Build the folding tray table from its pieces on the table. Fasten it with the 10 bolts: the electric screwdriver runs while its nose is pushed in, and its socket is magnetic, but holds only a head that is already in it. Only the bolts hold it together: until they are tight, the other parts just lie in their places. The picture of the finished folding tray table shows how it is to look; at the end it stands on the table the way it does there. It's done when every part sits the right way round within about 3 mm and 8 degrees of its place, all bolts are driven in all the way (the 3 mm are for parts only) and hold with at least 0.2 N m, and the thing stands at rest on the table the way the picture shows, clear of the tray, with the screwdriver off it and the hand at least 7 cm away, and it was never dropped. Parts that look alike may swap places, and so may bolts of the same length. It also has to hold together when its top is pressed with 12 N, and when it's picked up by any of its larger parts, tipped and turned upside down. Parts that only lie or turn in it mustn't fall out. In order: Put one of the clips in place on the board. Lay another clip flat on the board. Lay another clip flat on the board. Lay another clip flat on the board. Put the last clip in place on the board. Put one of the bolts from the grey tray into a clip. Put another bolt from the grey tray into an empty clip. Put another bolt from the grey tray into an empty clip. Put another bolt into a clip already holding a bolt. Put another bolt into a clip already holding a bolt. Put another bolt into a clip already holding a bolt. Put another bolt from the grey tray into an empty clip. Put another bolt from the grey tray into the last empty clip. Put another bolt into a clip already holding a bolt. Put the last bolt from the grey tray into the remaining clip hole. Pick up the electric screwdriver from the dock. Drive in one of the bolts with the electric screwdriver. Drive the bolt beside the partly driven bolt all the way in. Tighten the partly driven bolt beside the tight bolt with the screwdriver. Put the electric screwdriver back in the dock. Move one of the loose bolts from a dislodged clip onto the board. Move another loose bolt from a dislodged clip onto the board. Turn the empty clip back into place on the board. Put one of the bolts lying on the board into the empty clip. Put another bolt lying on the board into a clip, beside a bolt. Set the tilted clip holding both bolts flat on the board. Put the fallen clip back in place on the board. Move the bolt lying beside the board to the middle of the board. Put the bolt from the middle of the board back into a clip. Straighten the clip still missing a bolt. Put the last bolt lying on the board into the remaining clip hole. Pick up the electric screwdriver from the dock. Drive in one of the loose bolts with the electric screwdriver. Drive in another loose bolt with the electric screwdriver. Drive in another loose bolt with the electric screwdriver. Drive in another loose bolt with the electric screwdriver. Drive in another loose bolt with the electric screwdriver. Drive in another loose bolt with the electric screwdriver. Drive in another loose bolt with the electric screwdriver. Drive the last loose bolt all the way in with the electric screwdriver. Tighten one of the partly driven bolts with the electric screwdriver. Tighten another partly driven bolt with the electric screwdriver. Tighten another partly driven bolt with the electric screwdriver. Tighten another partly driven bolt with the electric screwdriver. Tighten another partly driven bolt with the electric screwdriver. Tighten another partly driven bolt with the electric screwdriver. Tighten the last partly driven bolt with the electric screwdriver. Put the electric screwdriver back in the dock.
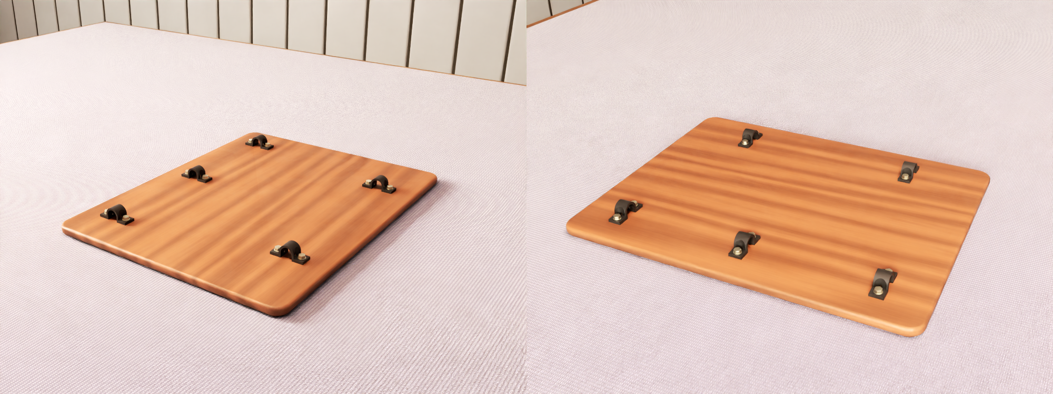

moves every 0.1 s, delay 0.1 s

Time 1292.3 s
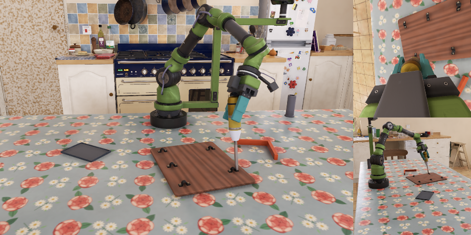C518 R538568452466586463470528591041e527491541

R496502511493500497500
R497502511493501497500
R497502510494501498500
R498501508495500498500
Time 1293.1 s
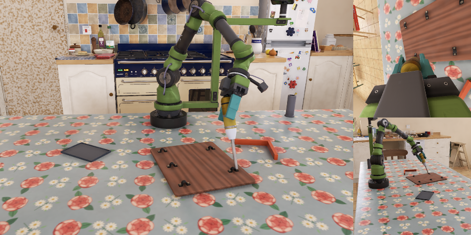C518 R536570458470581449473544586041e522486548

R500490500
R501487500
R501490500
hold
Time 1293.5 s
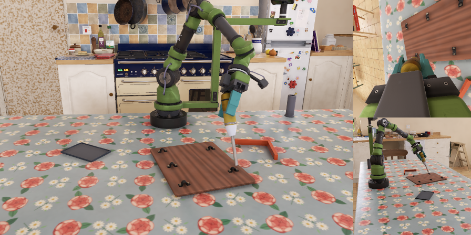C518 R536566458470581449473544586041e520485548

hold
R500499500
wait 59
R500498500
R500495500e494498498
R501490500
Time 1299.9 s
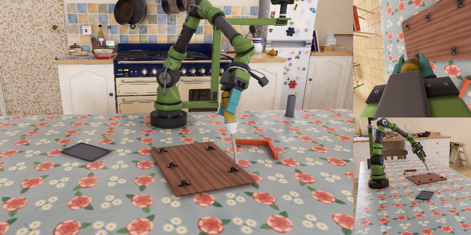C518 R536565458470581449473543586041e520485548

R501485500e489496499
R501484501
R500486500
R502485500500499500500e491497499
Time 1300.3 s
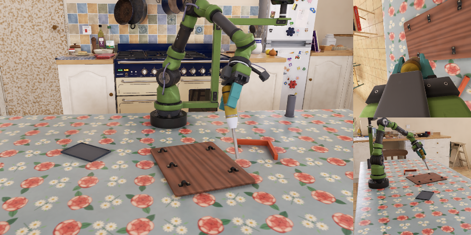C518 R536560458470581450473543586041e515483548

R504475501500497501500
R510465502501493502500e484495501
R521461505502486505500
R531465508502479508500
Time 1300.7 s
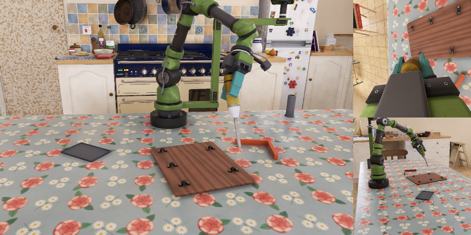C518 R539551459471581449467542585041e511482548

R545476514503471511500e500500502
R552487519503466512500
R552494523503465512500
R552497527504464511500
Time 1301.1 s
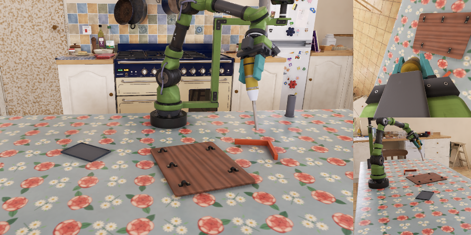C518 R558540465483580442427529562041e511481550

R550498530504464511500e502501500
R549499532503464510500
R547500533502464509500
R546500536503463508500
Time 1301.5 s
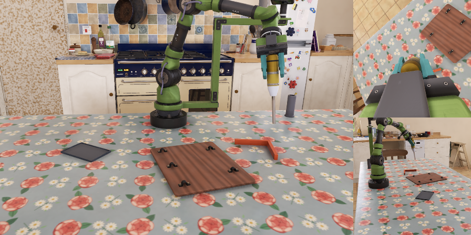C518 R580539478501582442402513517041e513482550

R543500539502463507500
R541500542502464506500
R539500545502464505500
R538500546502463504500
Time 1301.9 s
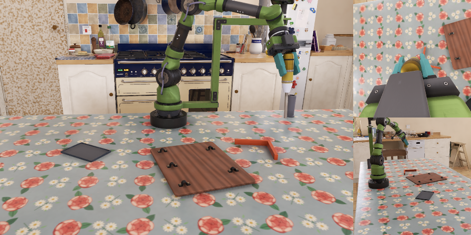C518 R596540492519584450405504470041e514482550

R537500547502463503500
R534499548502463502500
R531499552502463500500
R529499555502463499500
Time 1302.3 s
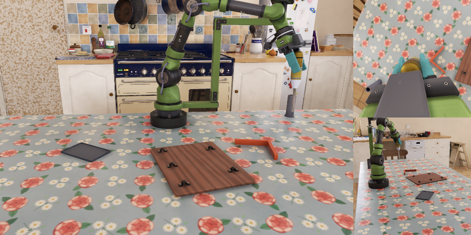C518 R613540512538587468434501425041e516483550

R526497556502463498500
R523496557503464496500
R520498559504464495500
R518498560504464493500
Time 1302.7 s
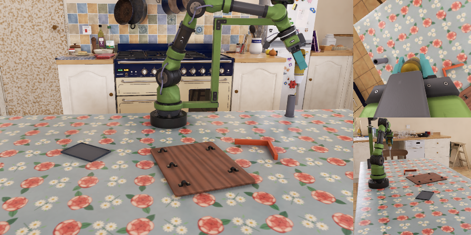C518 R626540539552586500489506401041e519485546

R516498560505464492500
R512498560506465491500
R508497558506467490500
R505497553506470490500
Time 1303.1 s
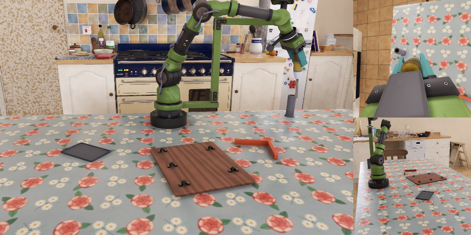C518 R632539564553578533541511409041e525490540

R503497542506476491500
R501497530505483494500
R500498517503491496500
R499498508502496498500
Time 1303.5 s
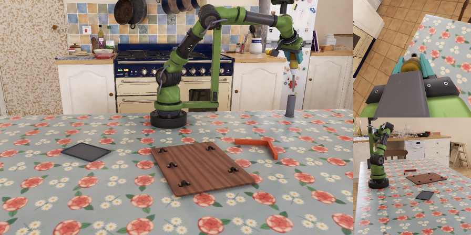C518 R634538581548569555568510427041e530494535

hold
hold
hold
hold
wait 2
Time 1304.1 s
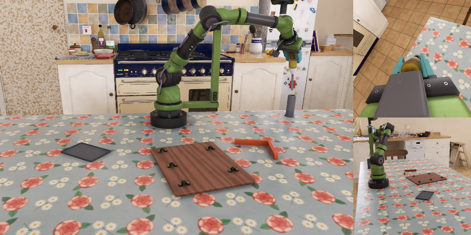C518 R634538582547568556569510429041e530495535

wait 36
R502503501
R504511503499500501500
R505516505498500502500
R506517506498500502500
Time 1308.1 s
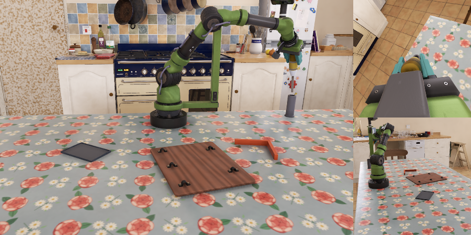C518 R635541582547569555569511429041e531495535

R506516505497500501500
R506514506497500502500
R505513508496500503500
R505513508496500502500
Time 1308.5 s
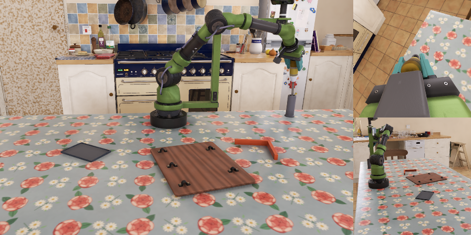C518 R638549586544574552569510428041e537498538

R505513507496500502500
R504513507496500503500
R504513507495500503500e511507508
R504512507495500503500
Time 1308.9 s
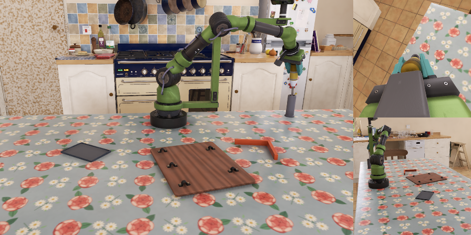C518 R640555589541579547569508428041e541501542

R505511507496500503500e512510505
R504511506496500503500
R504511505495500503500e511510506
R503510505495500503500
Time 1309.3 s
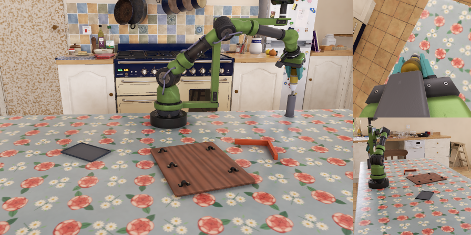C518 R641560591537583542568506427041e545504544

R503509506496500503500e511511506
R503507504496500502500e511513502
R503505504496500502500e511515499
R503504503497500502500e511516498
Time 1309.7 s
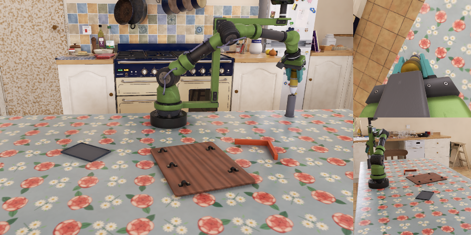C518 R643564593533587536568504427041e551510546

R502503502498500502500e509513498
R501501501
hold
hold
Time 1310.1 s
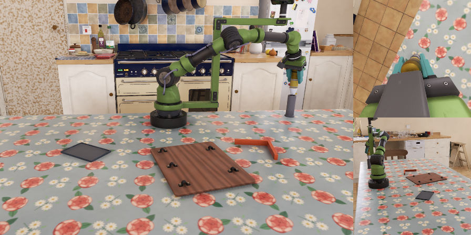C518 R643565594531589534568504427041e553513545

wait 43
R500501501499500501500e503504500
R501503501498500501500e505509499
R501504501
R500505500e503506496
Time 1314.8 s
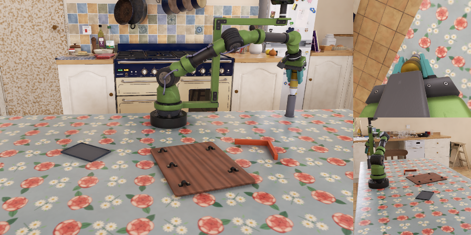C518 R644566594531589533568503427041e554516545

R500505500
R500505500
R500504500
R500504499
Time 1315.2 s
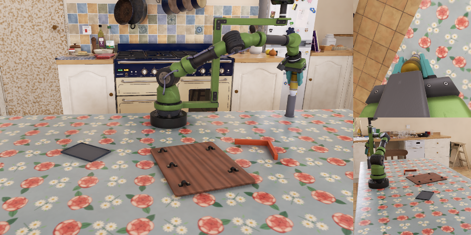C518 R644568595530589533568504427041e555517544

R501504499e502504497
R501504499
R500498499500500500500
hold
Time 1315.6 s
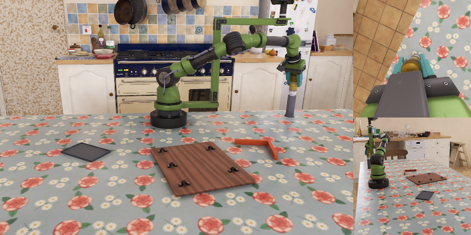C518 R644569595530589533568504427041e555518543

hold
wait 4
R501500499499500500525
hold
hold
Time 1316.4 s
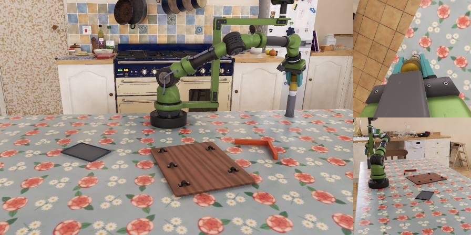C518 R644569595530589533568504427041e555518543

hold
hold
hold
R497498498
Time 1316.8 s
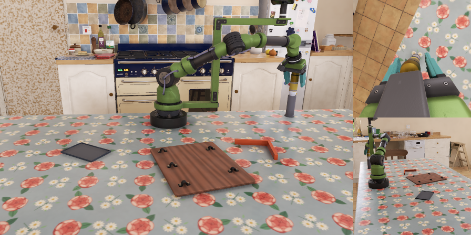C518 R644569594530590533568504427066e555518544

R488492489
R481485481
R477482478
R478482478500500500500
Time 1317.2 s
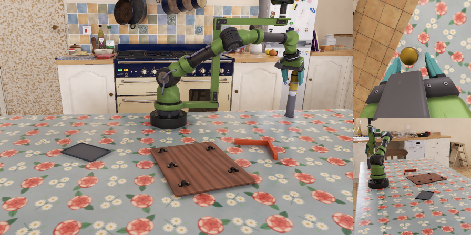C518 R637564588530590533568504427066e549512537

R480485480
R483488483
R487492487
R492495492
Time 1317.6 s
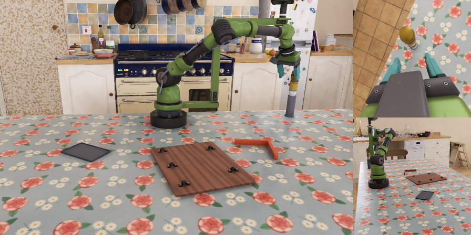C518 R630558581531589533568503427066e541506530

R497498496
hold
hold
hold
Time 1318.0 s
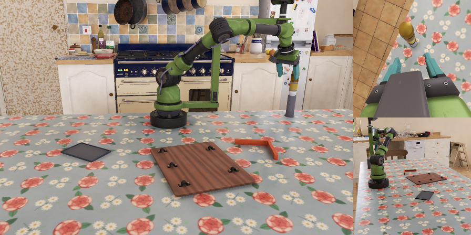C518 R629558580530590533568503427066e540506530

hold
hold
hold
hold
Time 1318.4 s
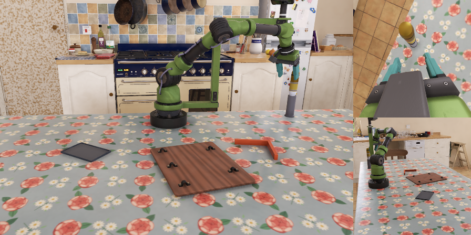C518 R629558580530590533568504427066e540506530

hold
hold
hold
hold
